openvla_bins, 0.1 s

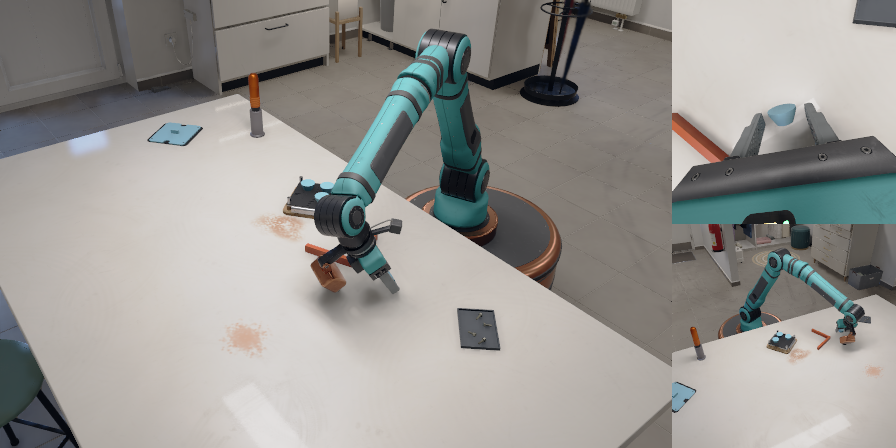R 116 122 1426, 48 62 62, 31 54 -78, 56. Base. Camera 1691, 0 -82 -57

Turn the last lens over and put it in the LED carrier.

128 125 126 128 128 128 130 128 128 128
